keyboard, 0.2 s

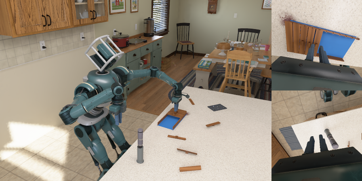R -102 686 1158, 0 100 0, 48 0 88, 17. L 335 897 1715, -1 100 1, -53 0 -85, 17. Base. Camera 985, 0 39 92, 100 0 0

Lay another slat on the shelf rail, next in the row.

R> d5 w4 L> d2 w12 i1 q2
